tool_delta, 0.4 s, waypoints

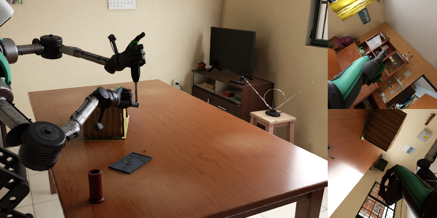R -98 375 1243, 88 25 40, -43 9 90, 0, tips 18 41 106, 20 51 107, 7 45 63, -10 43 56, -22 42 51. L -113 155 1187, -3 -26 -97, -98 19 -2, 0, tips 66 -95 78, 21 -43 88, 5 -33 78, -11 -34 77, -29 -47 78. Base. Camera 582, 0 30 95, 100 0 0

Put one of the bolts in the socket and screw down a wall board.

R500500499500501500501t501505497i500497499m500500500r500500500l500500500 L503500502500499500500t498500501i500501498m500498496r500499497l500500499 B500500500
